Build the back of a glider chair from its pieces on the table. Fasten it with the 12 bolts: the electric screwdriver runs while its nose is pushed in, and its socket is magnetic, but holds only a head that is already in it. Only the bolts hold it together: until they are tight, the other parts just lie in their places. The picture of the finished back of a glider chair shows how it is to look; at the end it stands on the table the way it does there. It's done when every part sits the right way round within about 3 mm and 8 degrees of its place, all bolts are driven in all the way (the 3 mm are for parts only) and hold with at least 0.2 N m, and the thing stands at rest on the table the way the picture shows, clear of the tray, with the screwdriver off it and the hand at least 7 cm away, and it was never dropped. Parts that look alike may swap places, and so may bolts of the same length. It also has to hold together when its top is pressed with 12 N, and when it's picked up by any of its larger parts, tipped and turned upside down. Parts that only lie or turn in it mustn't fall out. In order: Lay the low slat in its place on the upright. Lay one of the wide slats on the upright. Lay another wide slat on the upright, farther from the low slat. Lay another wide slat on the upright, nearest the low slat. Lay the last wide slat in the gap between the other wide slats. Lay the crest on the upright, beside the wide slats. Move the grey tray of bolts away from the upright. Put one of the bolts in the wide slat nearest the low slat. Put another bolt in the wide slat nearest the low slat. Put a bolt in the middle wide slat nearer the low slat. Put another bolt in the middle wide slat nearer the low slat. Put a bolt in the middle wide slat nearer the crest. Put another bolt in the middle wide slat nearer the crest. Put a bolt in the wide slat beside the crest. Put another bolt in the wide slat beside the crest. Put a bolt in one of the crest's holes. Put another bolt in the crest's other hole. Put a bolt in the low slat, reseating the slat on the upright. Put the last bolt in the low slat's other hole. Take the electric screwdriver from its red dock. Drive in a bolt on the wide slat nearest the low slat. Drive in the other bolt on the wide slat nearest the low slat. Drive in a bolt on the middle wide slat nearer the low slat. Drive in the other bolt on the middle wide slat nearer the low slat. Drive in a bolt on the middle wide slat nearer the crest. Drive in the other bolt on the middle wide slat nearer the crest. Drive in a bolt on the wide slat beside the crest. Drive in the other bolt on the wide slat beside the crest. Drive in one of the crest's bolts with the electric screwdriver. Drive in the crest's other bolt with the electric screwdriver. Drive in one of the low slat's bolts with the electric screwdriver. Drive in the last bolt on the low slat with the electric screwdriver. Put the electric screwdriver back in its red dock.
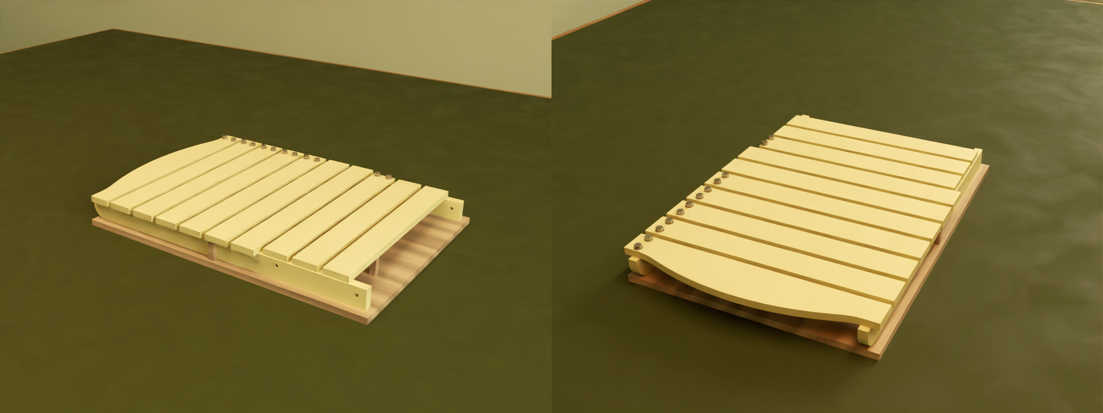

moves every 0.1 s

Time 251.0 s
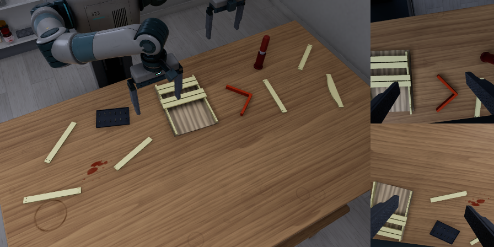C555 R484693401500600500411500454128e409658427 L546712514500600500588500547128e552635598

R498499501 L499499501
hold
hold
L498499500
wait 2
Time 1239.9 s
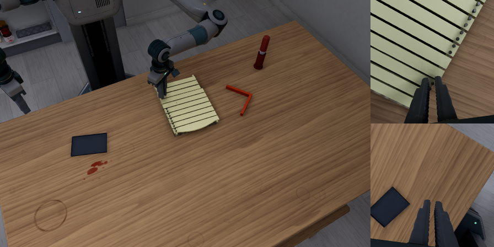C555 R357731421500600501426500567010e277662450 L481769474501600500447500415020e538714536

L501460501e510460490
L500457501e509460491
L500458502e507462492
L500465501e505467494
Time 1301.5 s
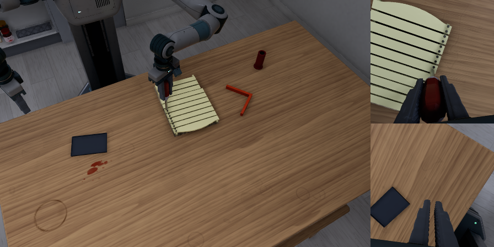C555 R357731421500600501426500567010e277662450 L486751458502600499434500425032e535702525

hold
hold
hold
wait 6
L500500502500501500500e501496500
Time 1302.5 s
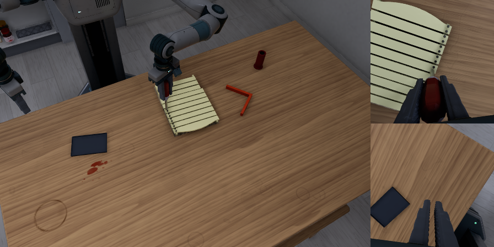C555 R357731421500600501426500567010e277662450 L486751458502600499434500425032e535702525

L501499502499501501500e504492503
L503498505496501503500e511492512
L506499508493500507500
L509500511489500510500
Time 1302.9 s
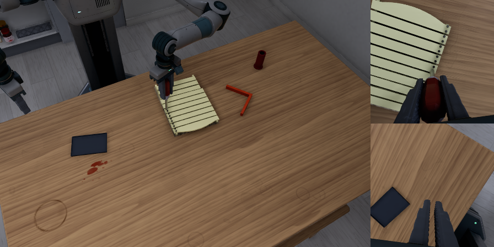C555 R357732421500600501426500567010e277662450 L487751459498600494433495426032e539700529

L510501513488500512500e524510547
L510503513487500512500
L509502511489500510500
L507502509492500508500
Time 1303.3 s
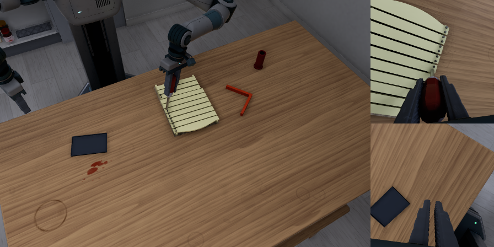C555 R357731421500600501426500567010e277662450 L490751463484596478436473428032e547704547

L505501506495500505500
L503500504
L500498501500500500500
L497495498504501497500
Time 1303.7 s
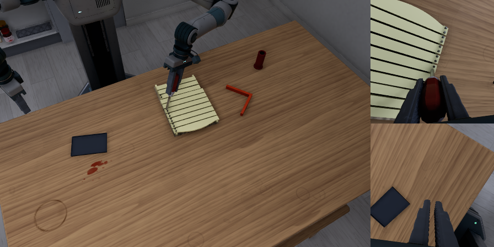C555 R357731421500600501426500567010e277662450 L491752464479594474437466430032e549706553

L495493495507501494500
L493491492510500491500
L492490490511500489500
L492490490512500488500
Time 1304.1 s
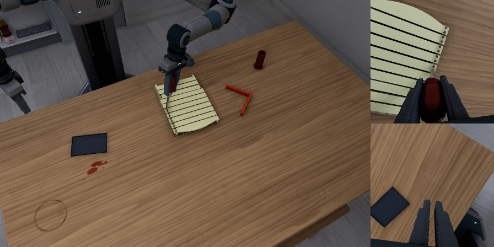C555 R357731421500600501426500567010e277662450 L489750461488598485434481427032e545702540

L492492491511500489500
L492494492510500491500e481482462
L494496494507500493500
L497497497504500496500
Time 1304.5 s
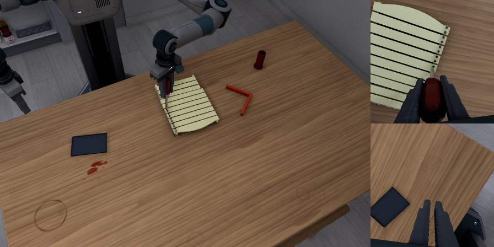C555 R357731421500600501426500567010e277662450 L487748458500600498433498426032e538696526

hold
hold
hold
hold
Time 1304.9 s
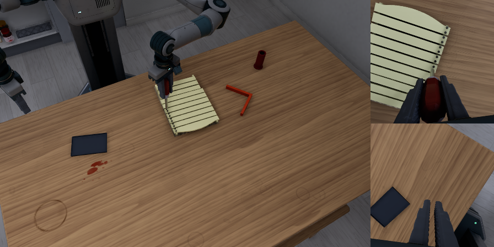C555 R357731421500600501426500567010e277662450 L486748457502600499433500426032e537695524

hold
hold
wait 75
L501499500
L502500497
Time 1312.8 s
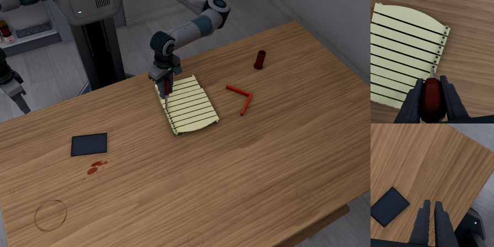C555 R357731421500600501426500567010e277662450 L486748457501600499433500426032e537695524

L503501495
L503501495
L502501497
hold
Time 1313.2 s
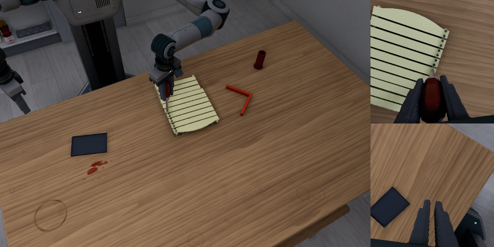C555 R357731421500600501426500567010e277662450 L487749455501600499433500426032e536695524

L500501501
hold
L500500501
hold
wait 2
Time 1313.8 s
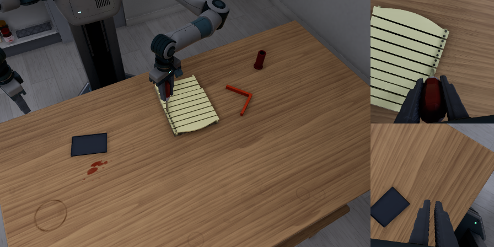C555 R357731421500600501426500567010e277662450 L487749455502600499433500426032e536695523

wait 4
L500499501
hold
L501499501
L501500501
hold
hold
L500499501
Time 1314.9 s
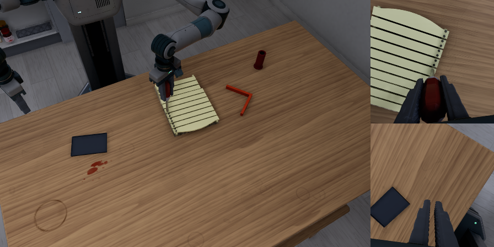C555 R357731421500600501426500567010e277662450 L487749455502600499433500426032e536695523

hold
L500500501
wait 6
Le497509499
hold
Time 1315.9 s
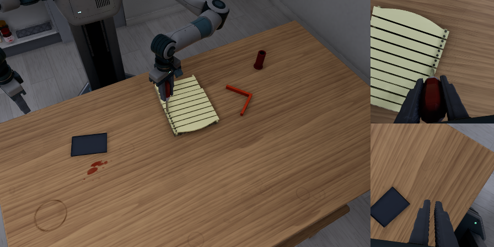C555 R357731421500600501426500567010e277662450 L487749455502600499433500426032e536696523

hold
hold
hold
hold
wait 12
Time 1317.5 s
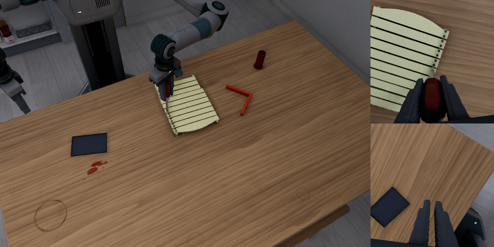C555 R357731421500600501426500567010e277662450 L487749455502600499433500426032e535697523

hold
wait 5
L501501500
L501502500
hold
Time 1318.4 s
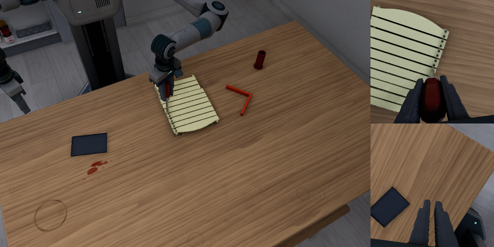C555 R357731421500600501426500567010e277662450 L487749455502600499433500426032e535698523

L500502501
L500501501
L500502501
hold
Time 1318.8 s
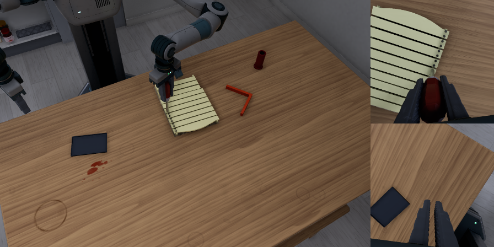C555 R357731421500600501426500567010e277662450 L487750455502600499433501426032e535698523

L500502501
hold
L500502501
L501502501
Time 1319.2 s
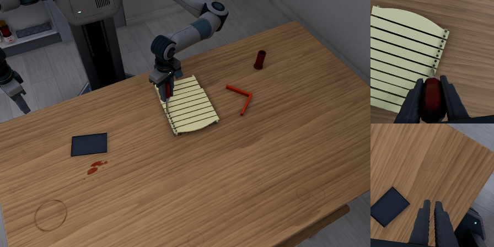C555 R357731421500600501426500567010e277662450 L487750455502600499433501426032e535698523

hold
L501502501
hold
L500503501
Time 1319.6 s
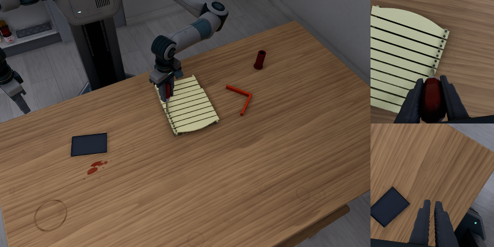C555 R357731421500600501426500567010e277662450 L487750455501600499433500426032e535698523

hold
L500502501
hold
hold
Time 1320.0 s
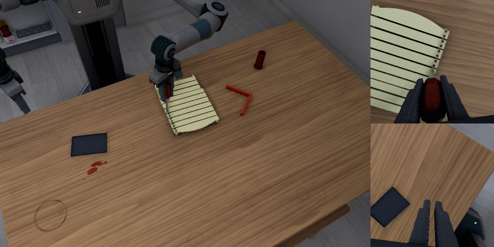C555 R357731421500600501426500567010e277662450 L487750455502600499433501426032e535698523

L500502501
hold
hold
L501503501
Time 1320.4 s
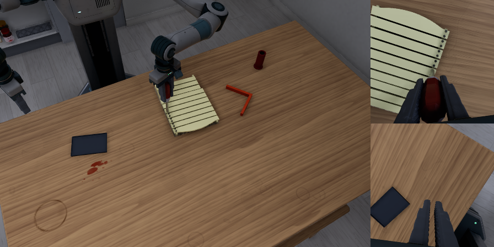C555 R357731421500600501426500567010e277662450 L487750455502600499433501426032e535698523

hold
L501502501
hold
L500502501
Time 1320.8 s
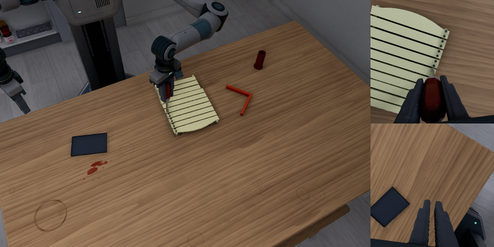C555 R357731421500600501426500567010e277662450 L487751455501600499433500426032e535698523

hold
hold
hold
hold
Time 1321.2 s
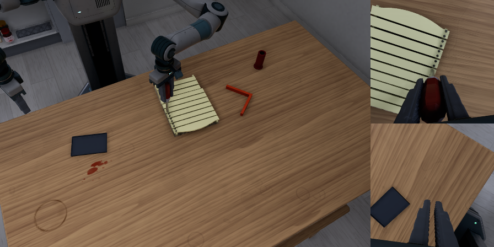C555 R357731421500600501426500567010e277662450 L487751455502600499433501426032e535698523

L500503501
hold
L500502501
hold
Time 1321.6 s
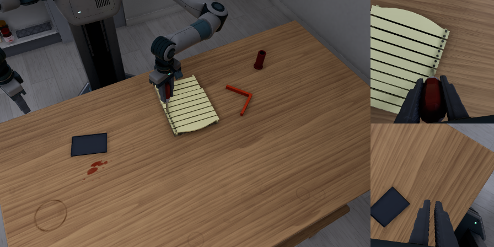C555 R357731421500600501426500567010e277662450 L487751455502600499433501426032e535699523

L501502501
hold
hold
hold
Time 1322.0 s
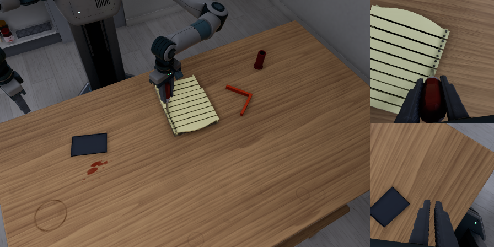C555 R357731421500600501426500567010e277662450 L487751455501600499433500426032e535699523

L500503501
hold
L500502501
hold
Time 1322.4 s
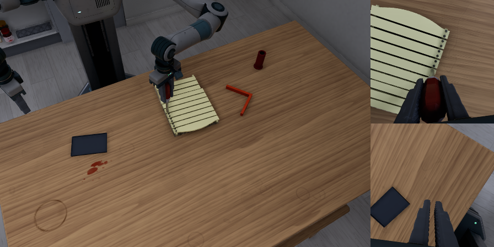C555 R357731421500600501426500567010e277662450 L487751455502600499433501426032e535699523

hold
L500502501
hold
hold
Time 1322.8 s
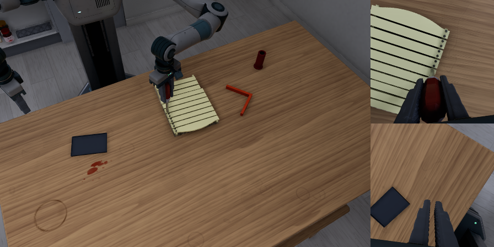C555 R357731421500600501426500567010e277662450 L487751455502600499433501426032e535699523

hold
L501503501
hold
L500502501
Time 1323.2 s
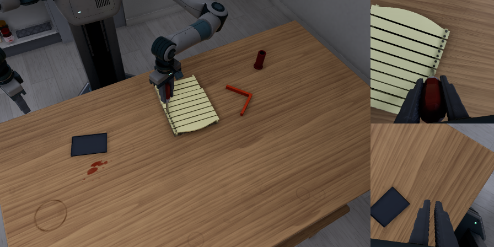C555 R357731421500600501426500567010e277662450 L487751455501600499433500426032e535699524

hold
L500502501
hold
hold
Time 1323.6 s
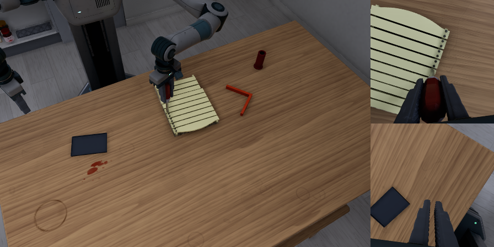C555 R357731421500600501426500567010e277662450 L487751455502600499433501426032e535699523

L500503501
hold
hold
L500502501
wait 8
Le496513500
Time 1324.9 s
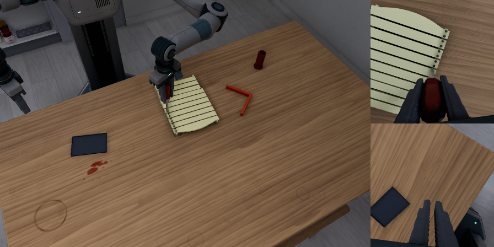C555 R357731421500600501426500567010e277662450 L487751455502600499433501426032e535699523

hold
hold
hold
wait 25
L500501501
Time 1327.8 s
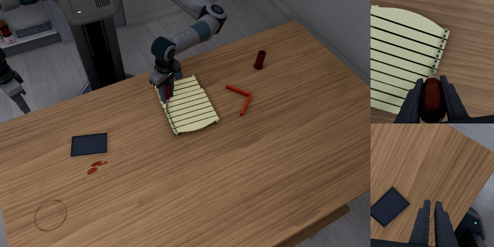C555 R357731421500600501426500567010e277662450 L487751455502600499433501426032e534702523

L501500501499500500500e503494502
L503499503496500502500e509492510
L505499506493500505500
L508500509490500509500e522503535
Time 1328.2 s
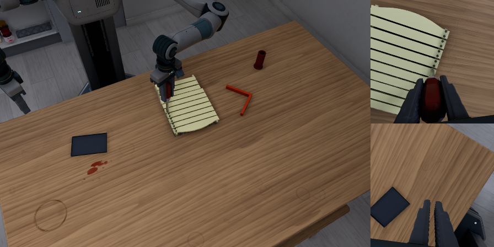C555 R357731421500600501426500567010e277661450 L488751455499600496433497426032e537700527

L510501511487500511500
L511502512487500512500
L510503512487500511500
L508502510490499509500
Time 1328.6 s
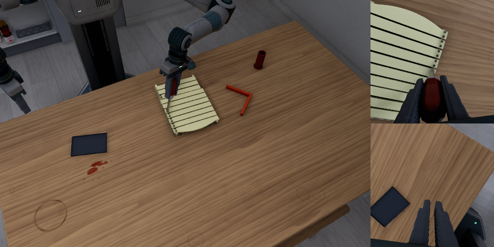C555 R357731421500600501426500567010e277661450 L491751459485597480435475428032e546703543

L506501507493499506500
L503500504
L501499502
L498497499502500497500
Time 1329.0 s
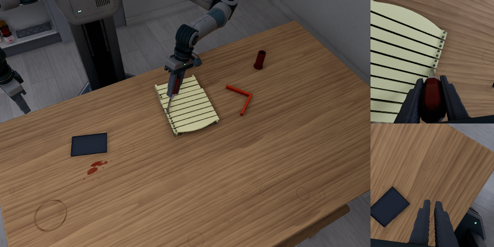C555 R357731421500600501426500567010e277661450 L493752461479594474437467430032e548705551

L496494497505500495500
L494492493509500492500
L492490490511500490500
L491490489512500489500
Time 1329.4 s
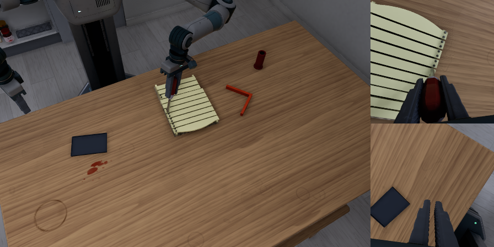C555 R357731421500600501426500567010e277661450 L491750458487598484435479427032e544702540

L491490490511500489500
L492493491510500490500e480482460
L494495492508500492500
L497497495505500495500e488487479
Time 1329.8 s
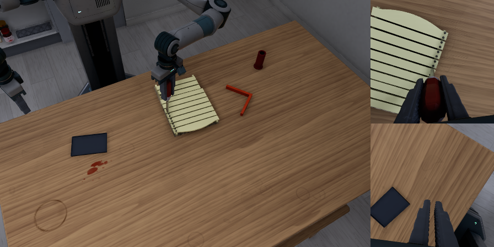C555 R357732421500600501426500567010e277661450 L488748454500600497433497426032e537696525

hold
hold
L500499502
hold
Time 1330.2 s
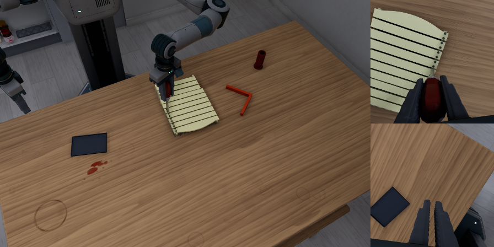C555 R357731421500600501426500567010e277661450 L488748454502600499433500426032e536694523

hold
hold
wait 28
L501499500
L503500497
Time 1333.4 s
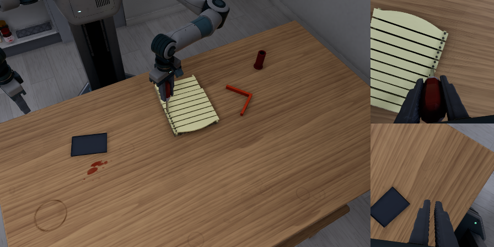C555 R357731421500600501426500567010e277661450 L487748454502600499433500426032e536694523

L504500495
L504500495
L503500496
L501500498
